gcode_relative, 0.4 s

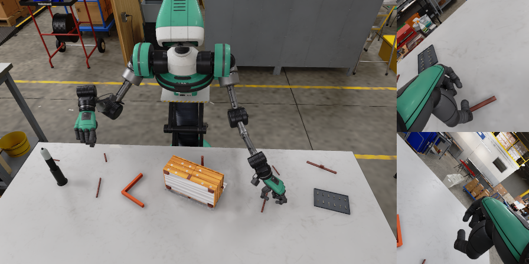R 610 -310 292, 38 0 -93, 89 26 36, 9, tips 17 30 107, 18 64 108, 6 43 75, -10 40 66, -21 39 59. L 663 432 18, 14 -6 -99, -34 -94 1, 16, tips 17 -25 106, 17 -68 107, 7 -44 74, -10 -40 66, -21 -39 60. Base. Camera 1316 150 1053, -72 -4 -69, -5 100 -1

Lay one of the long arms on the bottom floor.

T1 G91 G1 X0.0 Y0.0 Z0.0 A0.0 B0.0 C0.0 S8.7
T2 G91 G1 X-7.4 Y-22.3 Z-10.0 A-0.6 B-2.8 C0.1 S0.0
T2 M100 (thumb) 2.3 -20.1 -7.6
T2 M100 (index) 3.5 17.9 -7.6
T2 M100 (middle) 0.0 0.0 -4.8
T2 M100 (ring) 0.1 0.0 -4.2
T2 M100 (little) 0.7 -0.6 -4.1
